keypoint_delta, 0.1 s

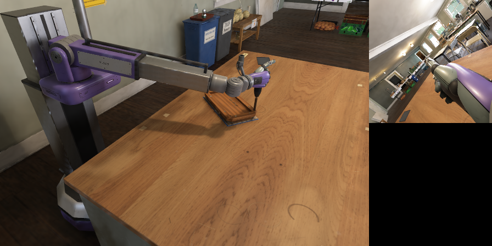R 355 464 1088, 25 6 97, 97 -4 -24, 0, tips 66 95 79, 22 33 68, 5 33 72, -11 31 73, -28 43 76. Base. Camera 698, -1 58 82, 100 2 0

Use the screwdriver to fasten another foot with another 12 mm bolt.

R500503500500497500500497500t498501500i500500495m500500494r500501495l500499498 B500500500
